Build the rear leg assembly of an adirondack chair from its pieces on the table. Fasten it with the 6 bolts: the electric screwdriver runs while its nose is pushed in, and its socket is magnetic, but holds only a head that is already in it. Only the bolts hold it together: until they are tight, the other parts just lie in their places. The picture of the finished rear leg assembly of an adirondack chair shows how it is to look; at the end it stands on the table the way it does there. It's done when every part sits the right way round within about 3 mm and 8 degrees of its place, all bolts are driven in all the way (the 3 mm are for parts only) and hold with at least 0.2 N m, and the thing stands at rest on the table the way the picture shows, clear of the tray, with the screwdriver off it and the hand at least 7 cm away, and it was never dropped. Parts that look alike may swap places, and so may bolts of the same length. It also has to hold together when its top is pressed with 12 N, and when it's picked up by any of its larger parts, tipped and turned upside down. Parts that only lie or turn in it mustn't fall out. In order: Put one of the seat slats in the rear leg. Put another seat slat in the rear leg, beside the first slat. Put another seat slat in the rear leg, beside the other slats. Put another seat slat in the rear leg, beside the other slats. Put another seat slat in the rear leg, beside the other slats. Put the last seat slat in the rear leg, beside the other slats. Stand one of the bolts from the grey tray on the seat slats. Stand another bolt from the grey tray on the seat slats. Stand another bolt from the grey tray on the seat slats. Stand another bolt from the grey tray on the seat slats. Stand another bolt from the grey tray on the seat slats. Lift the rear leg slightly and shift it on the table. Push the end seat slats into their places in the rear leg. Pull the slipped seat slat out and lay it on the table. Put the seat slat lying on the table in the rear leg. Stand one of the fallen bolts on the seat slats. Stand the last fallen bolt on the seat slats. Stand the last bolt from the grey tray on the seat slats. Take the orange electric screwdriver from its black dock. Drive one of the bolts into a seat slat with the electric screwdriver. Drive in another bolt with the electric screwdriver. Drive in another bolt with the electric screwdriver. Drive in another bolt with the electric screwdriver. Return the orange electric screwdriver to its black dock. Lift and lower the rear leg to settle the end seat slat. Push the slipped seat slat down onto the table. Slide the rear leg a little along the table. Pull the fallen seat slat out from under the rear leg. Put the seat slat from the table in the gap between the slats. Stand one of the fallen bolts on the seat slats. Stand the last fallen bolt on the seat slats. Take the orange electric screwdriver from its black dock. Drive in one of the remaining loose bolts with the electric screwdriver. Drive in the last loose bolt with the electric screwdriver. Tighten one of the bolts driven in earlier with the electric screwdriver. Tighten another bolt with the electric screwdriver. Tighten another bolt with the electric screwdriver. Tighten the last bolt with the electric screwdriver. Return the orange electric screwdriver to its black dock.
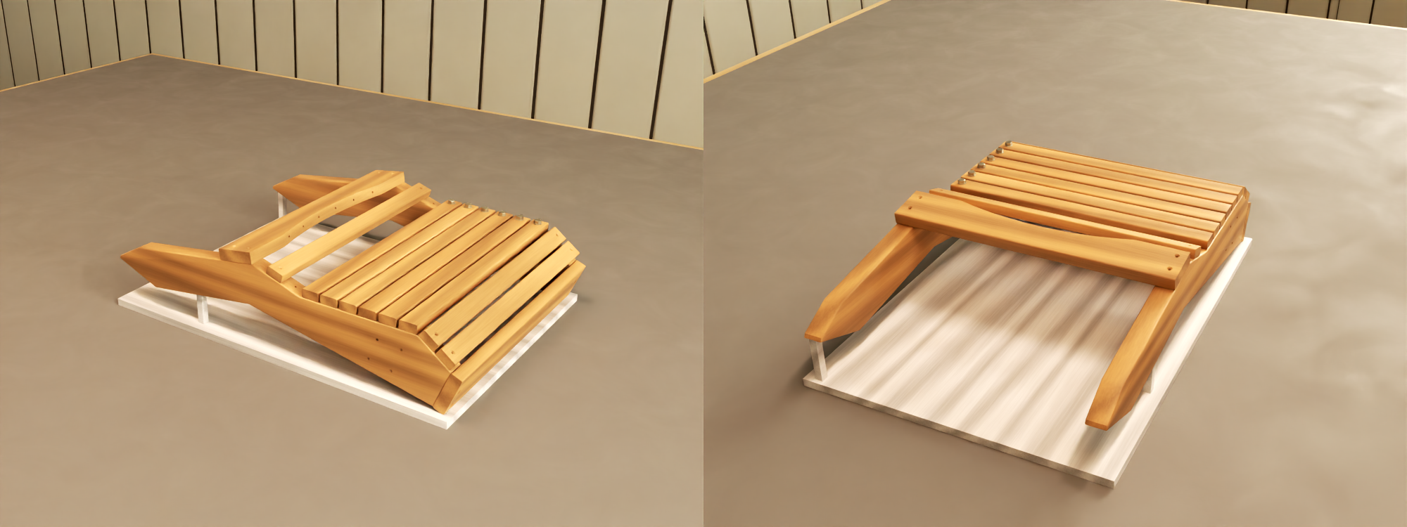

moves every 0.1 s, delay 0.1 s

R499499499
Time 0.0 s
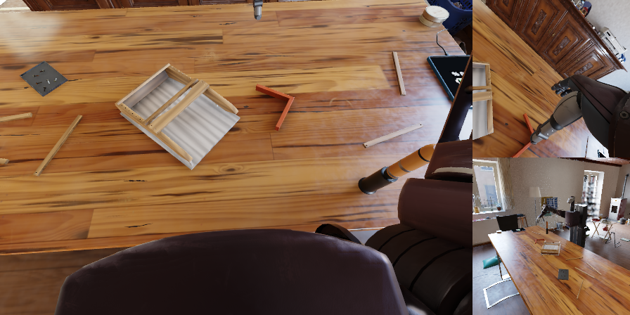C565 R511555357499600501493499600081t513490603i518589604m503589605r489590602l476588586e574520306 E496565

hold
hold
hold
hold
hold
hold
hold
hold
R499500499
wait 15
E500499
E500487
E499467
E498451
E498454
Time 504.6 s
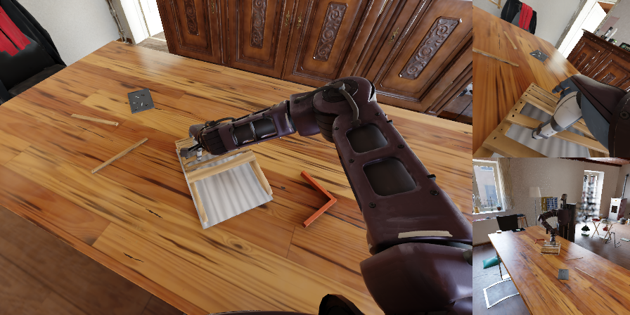C554 R469627355472595511464479591053t513495604i513584605m505537563r492534555l482533550e546558315 E496553

R497499507
R497500504
R498498503
R498500501
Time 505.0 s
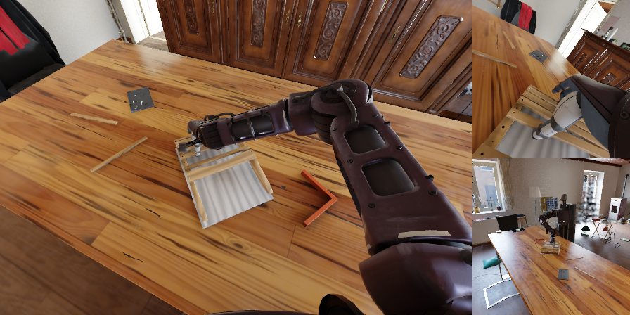C554 R468626358472595511464479591053t513495604i513584605m505537563r492534555l482533550e545558315 E496553

hold
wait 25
R499500500
hold
hold
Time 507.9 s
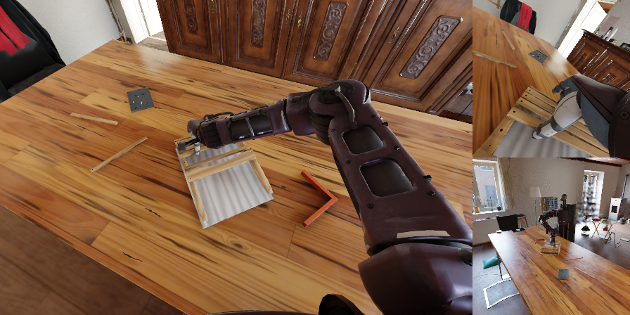C554 R467626359472595512464479591053t513495604i513584605m505537563r492534555l482533550e545558315 E496553

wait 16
R499499500
hold
R499499500
hold
hold
hold
hold
hold
hold
hold
hold
hold
hold
hold
hold
hold
hold
R499499499
R499498498
R500495498
R500492498
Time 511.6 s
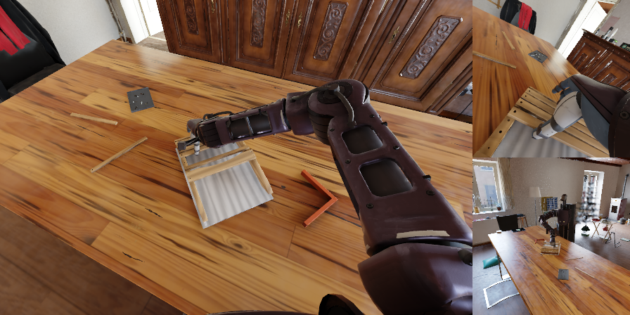C554 R467626359472595511464479591053t513495604i513584605m505537563r492534555l482533550e544558315 E496553

R500489498
R500486498
R500483498
R499480499
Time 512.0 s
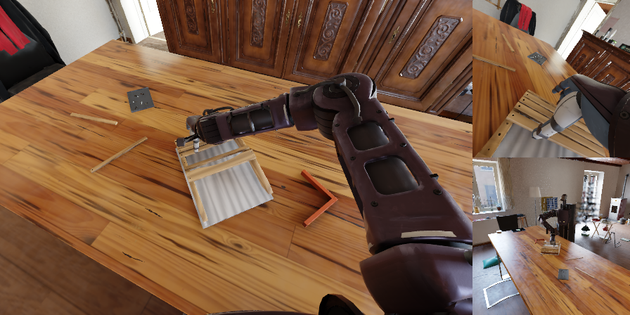C554 R468621358472595512464479591053t513495604i513584605m505537563r492534555l482533550e545555315 E496553

R499483499
R499488499
R500495499
R499498499
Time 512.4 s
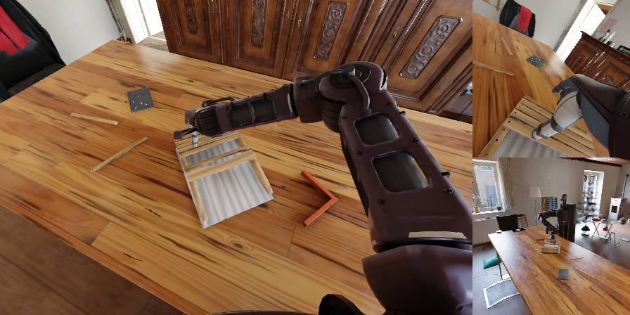C554 R468616358472595512464479591053t513495604i513584605m505537563r492534555l482533550e546551315 E496553

hold
R499499499
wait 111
R499496499
R499489499e499488500
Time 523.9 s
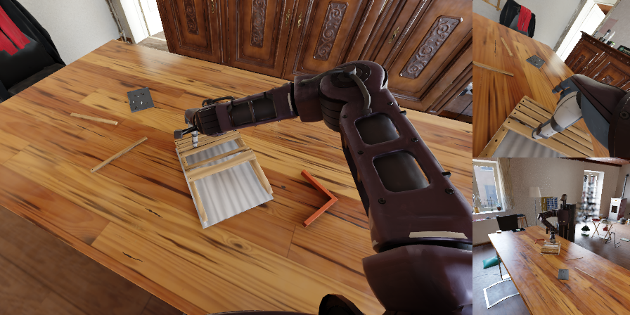C554 R468615358472595512464479591053t513495604i513584605m505537563r492534555l482533550e546551315 E496553

R499480499
R499473499e499472500
R500473498
R499474499e499473500
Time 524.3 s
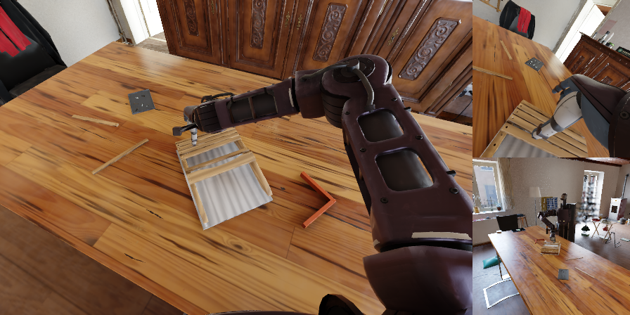C554 R468612358472595511464479591053t513495604i513584605m505537563r492534555l482533550e546548315 E496553

R500484499
hold
hold
R499499499
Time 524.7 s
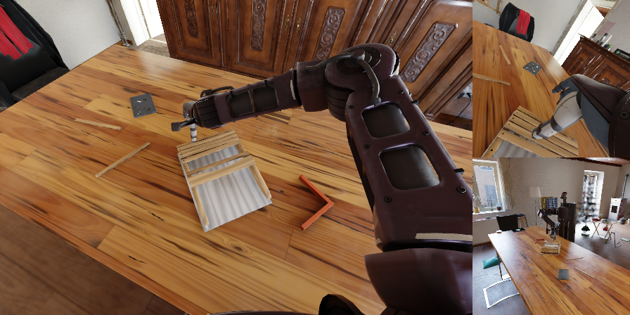C554 R468609359472595512464479591053t513495604i513584605m505537563r492534555l482533550e546545315 E496553

hold
hold
hold
B500501500
B501506499
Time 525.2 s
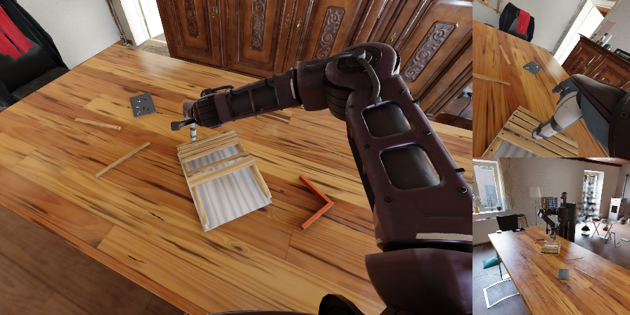C554 R468609358472595512464479591053t513495604i513584605m505537563r492534555l482533550e546544315 E496553

B503513497
B505520495
B506526493
B507533491
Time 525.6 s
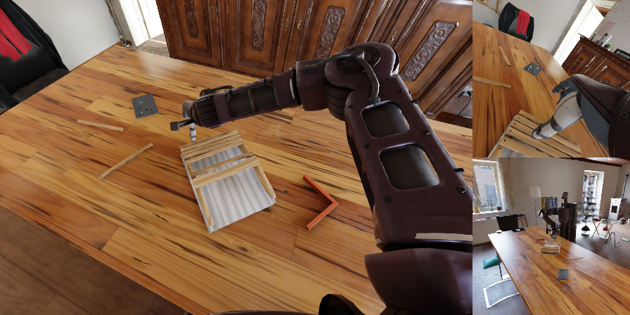C554 R467609358472595512464479591053t513495604i513584605m505537563r492534555l482533550e547544315 E496553

B508538490
B510544489
B512549488
B513555486
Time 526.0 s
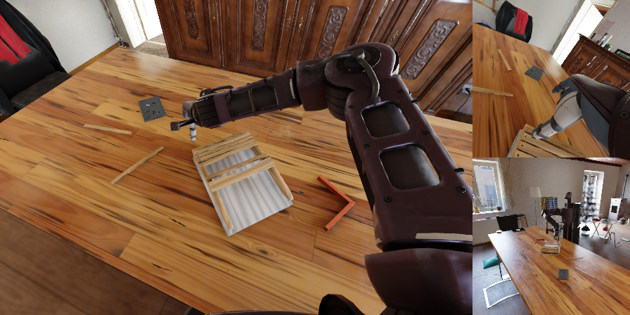C554 R467609359472595512464479591053t513495604i513584605m505537563r492534555l482533550e548544315 E496553

B514559485
B514563484
B515566483
B516570482
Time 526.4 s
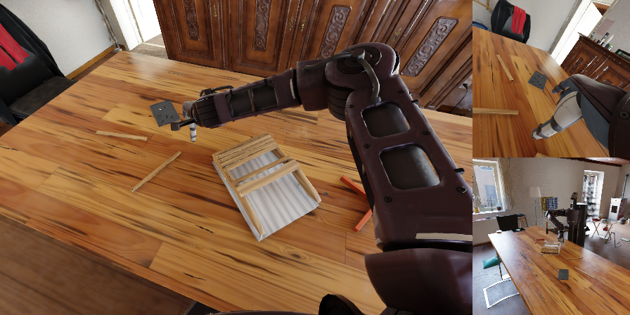C554 R467609358472595511464479591053t513495604i513584605m505537563r492534555l482533550e549544315 E496553

R498500499 B517571482
B518574481
B518575481
B518575481
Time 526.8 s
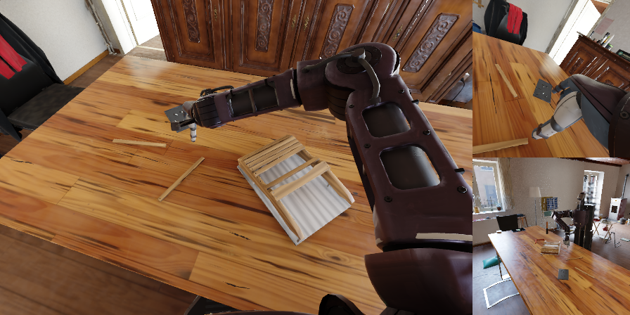C554 R467609358472595512464479591053t513495604i513584605m505537563r492534555l482533550e549544315 E496553

B517574481
B517574481
B517571482
B517571482
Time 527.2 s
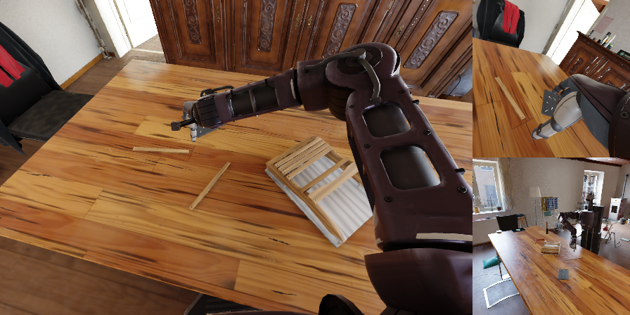C554 R468609358472595512464479591053t513495604i513584605m505537563r492534555l482533550e550544315 E496553

B516568483
B515564484
B514561484
B513555486
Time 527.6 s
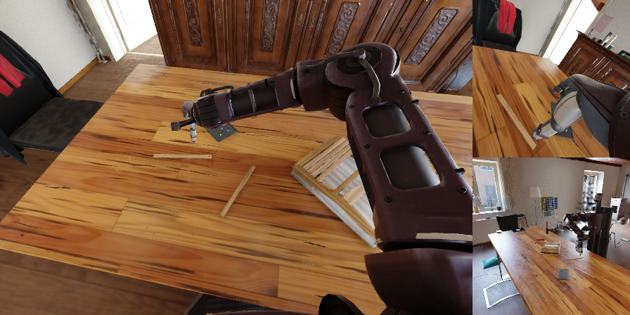C554 R468609358472595512464479591053t513495604i513584605m505537563r492534555l482533550e549544315 E496553

B512551487
B510546488
B509540490
B508534492
